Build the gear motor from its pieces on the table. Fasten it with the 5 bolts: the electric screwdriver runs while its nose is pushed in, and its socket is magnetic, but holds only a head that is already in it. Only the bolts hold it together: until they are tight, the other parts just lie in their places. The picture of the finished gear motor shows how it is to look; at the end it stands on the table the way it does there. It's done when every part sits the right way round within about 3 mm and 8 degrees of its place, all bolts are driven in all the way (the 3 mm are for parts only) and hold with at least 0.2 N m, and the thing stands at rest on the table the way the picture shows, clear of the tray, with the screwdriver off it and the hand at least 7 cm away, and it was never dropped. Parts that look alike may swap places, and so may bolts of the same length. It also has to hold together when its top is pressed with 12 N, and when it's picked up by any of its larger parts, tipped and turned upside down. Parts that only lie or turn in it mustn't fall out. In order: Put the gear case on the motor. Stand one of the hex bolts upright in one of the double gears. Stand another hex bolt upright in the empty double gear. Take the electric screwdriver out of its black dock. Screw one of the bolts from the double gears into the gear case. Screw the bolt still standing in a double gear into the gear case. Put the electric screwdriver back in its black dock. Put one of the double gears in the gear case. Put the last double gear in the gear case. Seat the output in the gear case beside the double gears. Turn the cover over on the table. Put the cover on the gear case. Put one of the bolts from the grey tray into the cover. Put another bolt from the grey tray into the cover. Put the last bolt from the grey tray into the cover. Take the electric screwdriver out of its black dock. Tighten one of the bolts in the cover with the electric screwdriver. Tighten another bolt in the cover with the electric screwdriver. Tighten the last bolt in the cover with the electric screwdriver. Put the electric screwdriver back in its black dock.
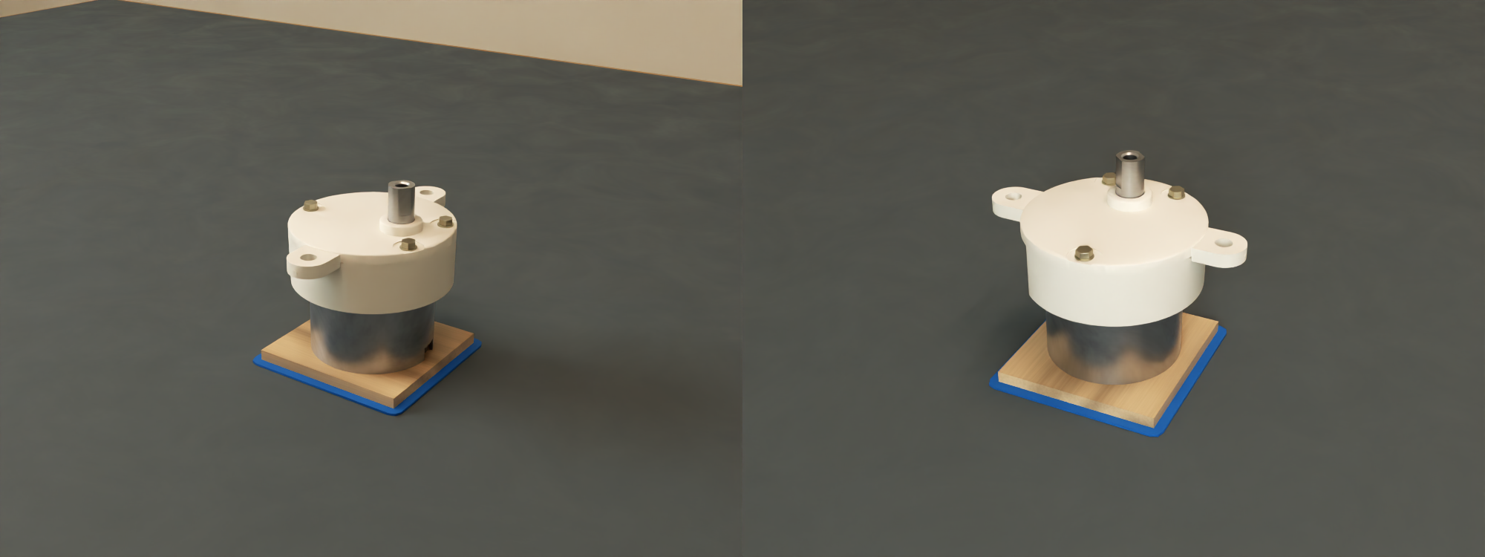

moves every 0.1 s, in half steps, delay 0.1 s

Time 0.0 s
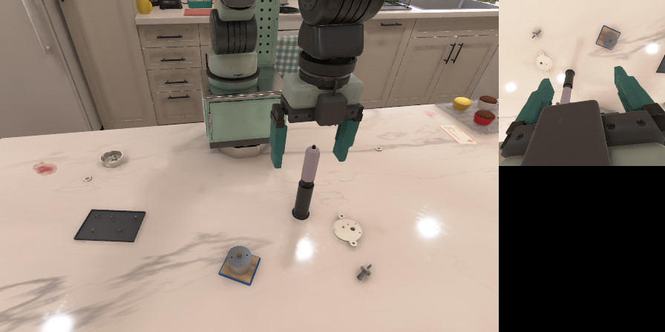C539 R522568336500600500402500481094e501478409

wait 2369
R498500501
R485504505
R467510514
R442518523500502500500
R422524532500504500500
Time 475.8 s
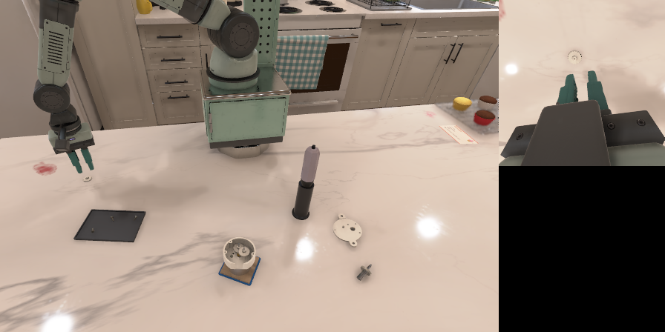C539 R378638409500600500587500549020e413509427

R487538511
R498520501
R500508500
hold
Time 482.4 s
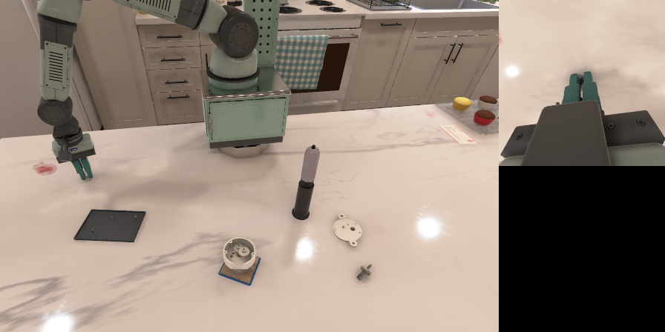C539 R375645412500600500587500549009e411513427

R523452462500480500500
R527456450500472500500
R529468449500466500500
R528478454500462500500
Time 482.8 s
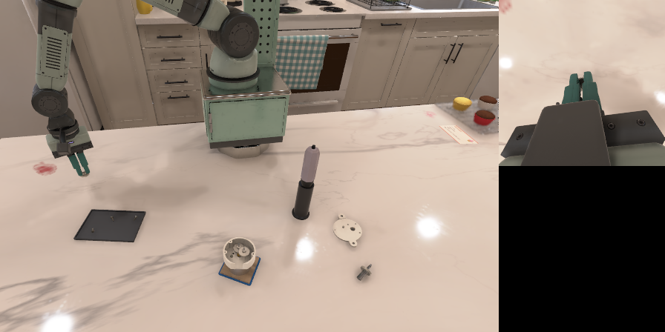C539 R379637405500600500580500560009e415507424

R528480454500462500500
R531482455500462500500
R532484454500462500500
R531486457500462500500
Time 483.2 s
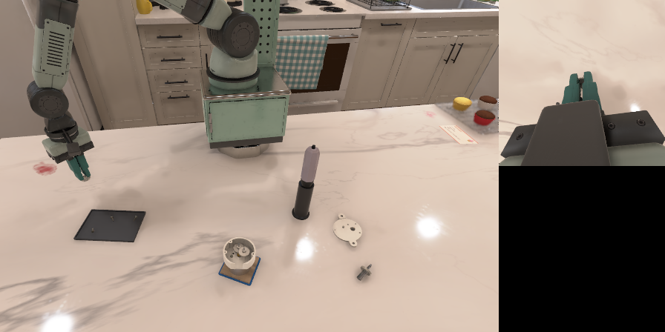C539 R386632394500600500557501582009e421503420

R532486459502462499500e512492491
R536486457502464499500
R536486457500464500500
R536488459499462498500
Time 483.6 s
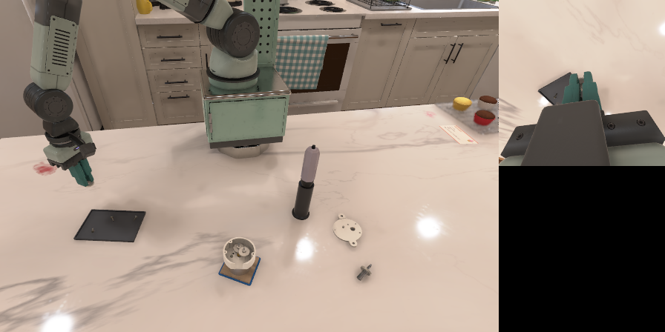C539 R393629385500600500535500594009e423502418

R536488459499462498500
R538490459500462500500
R541490460500462500500
R541492460500462500500
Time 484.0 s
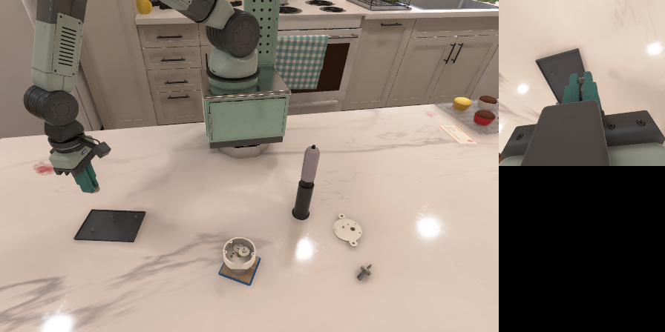C539 R400627377500600500508500600009e427501415

R541492462500464500500
R542494464500462500500
R542494464500462500500
R545494465500462500500
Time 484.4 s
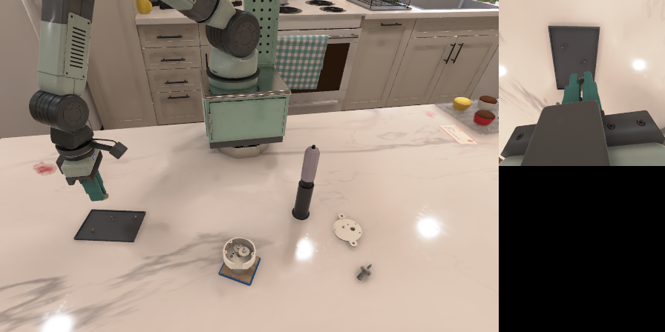C539 R410625368500600500479500598009e431500411

R547494466500462500500
R548494468500462500500
R546494469500462500500
R549494470500462500500
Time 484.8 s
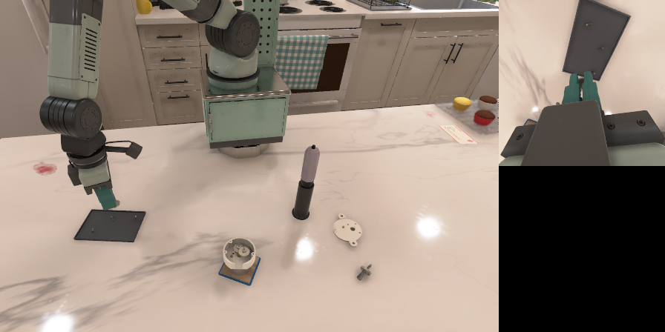C539 R421623360500600500449500586009e435499406

R549494472500462500500
R550494474500464500500e509502490
R552496473499462498500
R551498475499462498500
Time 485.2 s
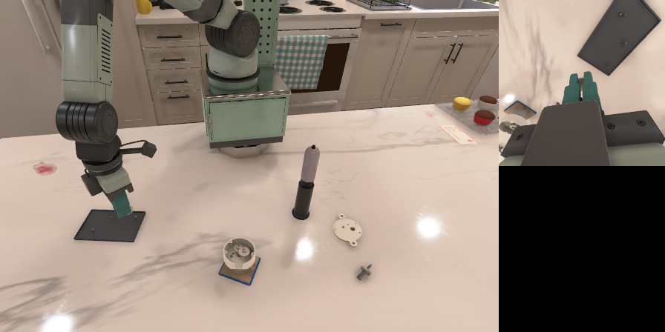C539 R431622354500600500427500569009e438500404

R551498477500464500500
R554498478500462500500
R552498479500462500500
R553498481500462500500
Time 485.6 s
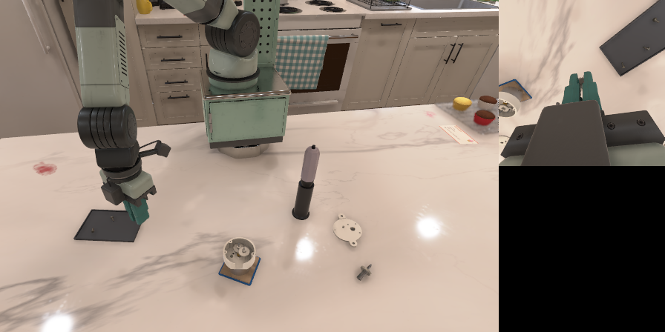C539 R441622349500600500412500548009e441500401

R553496483500464500500
R554498485500464500500
R556500484500462500500
R555500487500462500500
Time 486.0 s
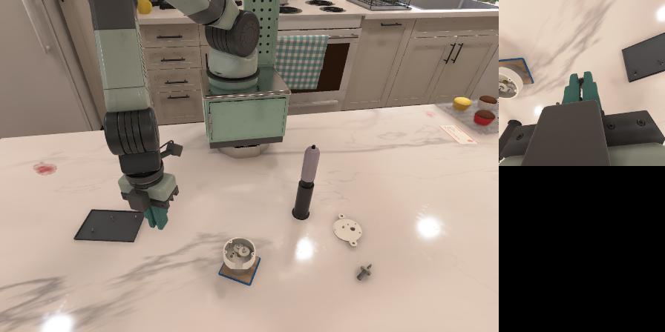C539 R454621345500600500402500519009e446501397

R555500487500462500500
R555502489500462500500
R556502490500462500500
R557502492500462500500e514510486
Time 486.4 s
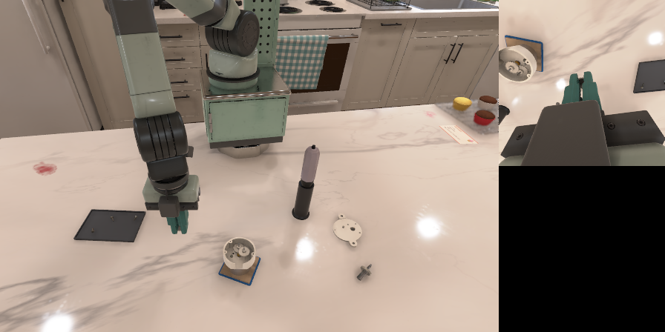C539 R466622343500600500401500490009e450502394

R557502492500462500500
R557502492500462500500
R559504492500462500500
R557506494500464500500
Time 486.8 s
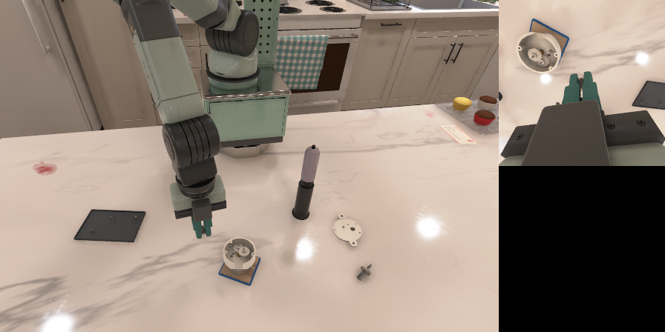C539 R478622341500600500407500462009e454504390

R561508497500464500500
R561514499500468500500
R559522498500478500500
R542526500499488498500
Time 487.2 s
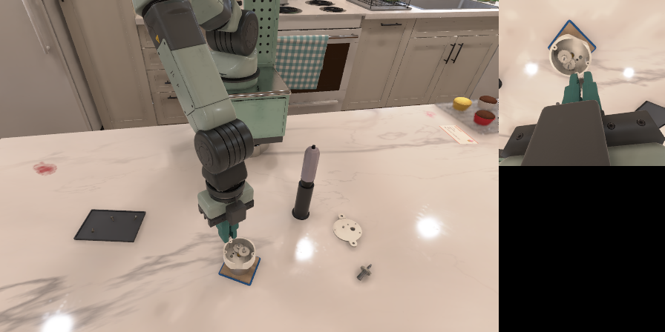C539 R490624340499600500418500442009e459506387

R522530501e507524485
R504522501
R500510500
hold
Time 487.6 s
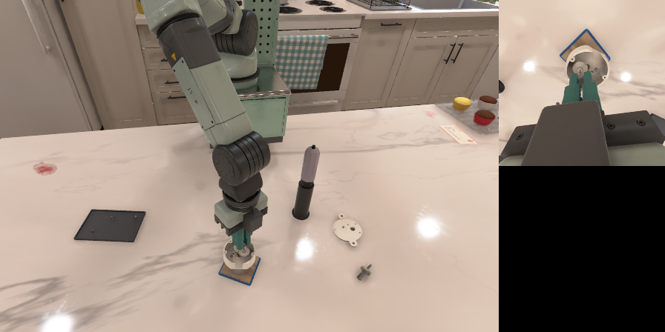C539 R496630340500600500421500438009e462510383

hold
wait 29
R500502500
R500504500
R500506500
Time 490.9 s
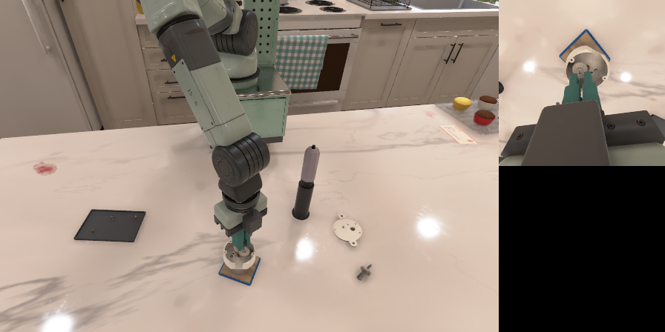C539 R496630340500600500421500438009e462510383

R500506500
R500504500
R500504500
R500504500
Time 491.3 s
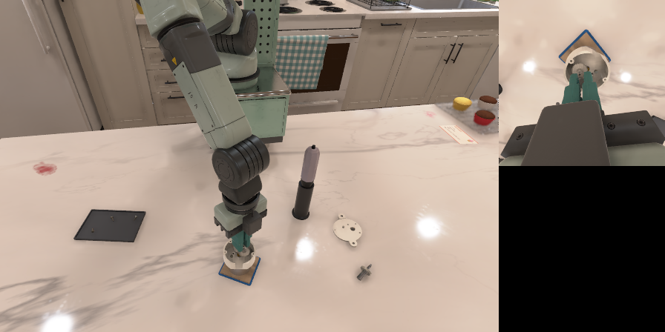C539 R495631340500600500421500438009e462511383

R502504499
R500504500
hold
hold
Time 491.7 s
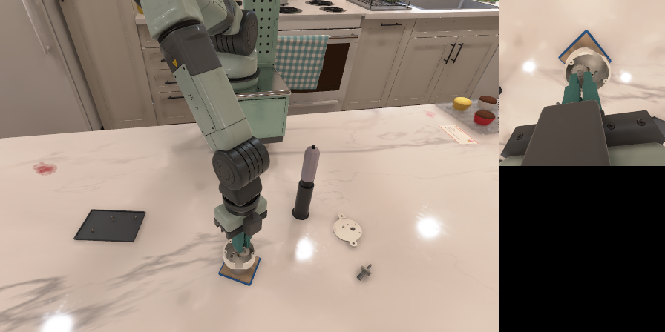C539 R496632340500600500421500438009e462512383

R500500500
hold
R500500500501500502500
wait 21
R500504500500498500500
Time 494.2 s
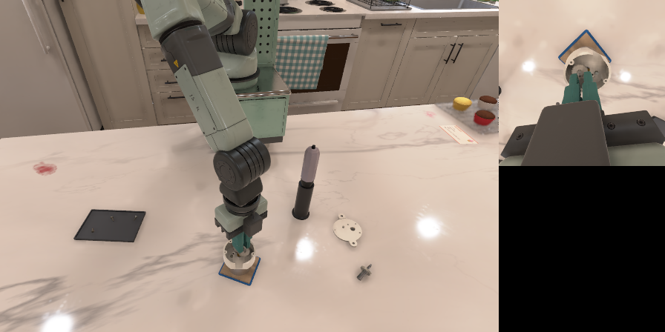C539 R496632340500600500421500438009e462512382

R500508500500496500500
R500508500
R500506500
R499504498
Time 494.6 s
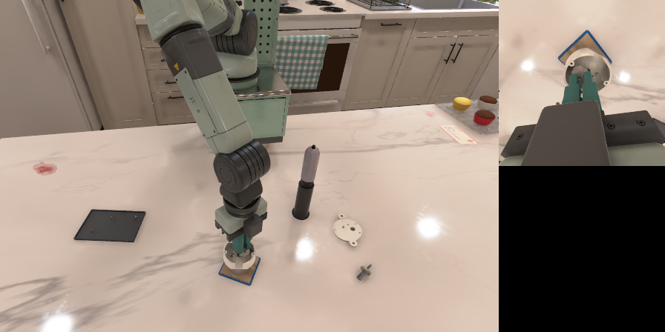C539 R496633340500600500422500437009e463513382

R500504500500500500515
R500502500500500500503
hold
R504500501
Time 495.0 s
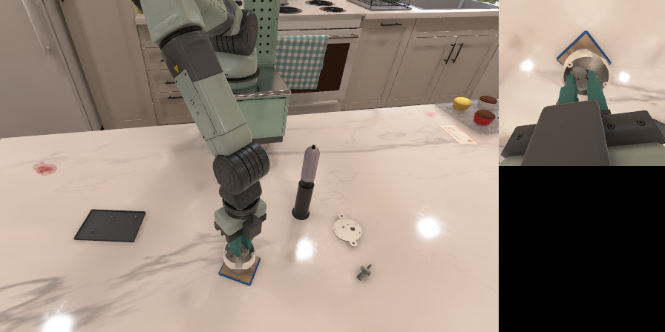C539 R495634340500600500422500437012e463513382

R503498497
hold
hold
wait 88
R500492500
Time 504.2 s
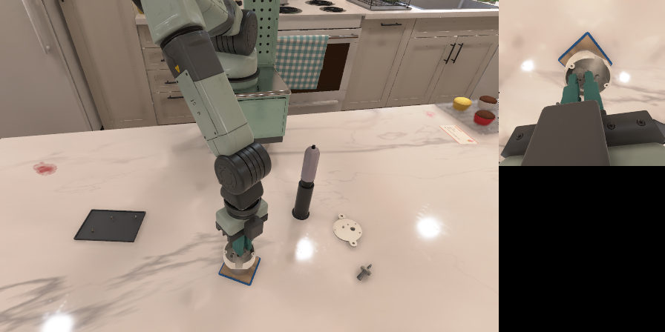C539 R496634340500600500422500437012e463513382

R499476498
R504464492500498500513
R514466480500490500500
R525470468500482500500
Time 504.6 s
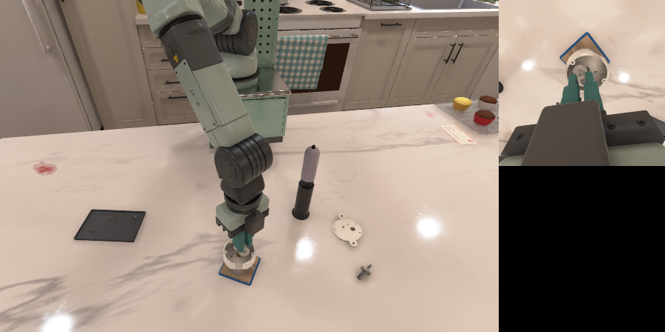C539 R497627338500600500425500434021e463510383

R533480463502472499500
R536488459502464499500
R544494457502462499500
R547496460502462499500
